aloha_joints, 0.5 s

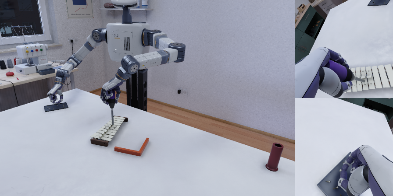R joints -3 51 -16 110 30 -48 60, 500 -316 29, 13 36 -93, 94 -35 0, 0, tips 18 39 106, 19 51 108, 7 44 64, -10 42 57, -22 41 52. L joints 81 43 -86 76 106 -56 -39, 641 187 188, 0 1 -100, -43 90 1, 27, tips 14 -23 124, 24 -65 125, 6 -65 125, -10 -44 56, -22 -42 51. Torso joints 708. Base. Camera 1510 714 617, -87 -33 -38, -36 93 1
[1.408, 0.746, -1.497, 1.321, 1.842, -0.977, -0.687, 0.28, 0.014, -0.023, 0.124, 0.024, -0.065, 0.125, 0.006, -0.065, 0.125, -0.010, -0.044, 0.056, -0.022, -0.042, 0.051, -0.057, 0.893, -0.281, 1.921, 0.523, -0.842, 1.053, 0.00, 0.018, 0.039, 0.106, 0.019, 0.051, 0.108, 0.007, 0.044, 0.064, -0.010, 0.042, 0.057, -0.022, 0.041, 0.052, 0.708, 0.000, 0.000, 0.000]

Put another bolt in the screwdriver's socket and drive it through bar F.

[1.479, 0.758, -1.518, 1.501, 1.762, -0.968, -0.460, 0.12, 0.016, -0.058, 0.111, 0.022, -0.050, 0.120, 0.006, -0.051, 0.119, -0.010, -0.044, 0.056, -0.021, -0.042, 0.051, -0.038, 0.977, -0.327, 1.900, 0.961, -0.554, 0.857, 0.00, 0.021, 0.058, 0.094, 0.023, 0.033, 0.094, 0.006, 0.045, 0.064, -0.010, 0.043, 0.056, -0.021, 0.042, 0.051, 0.712, 0.000, 0.000, 0.000]
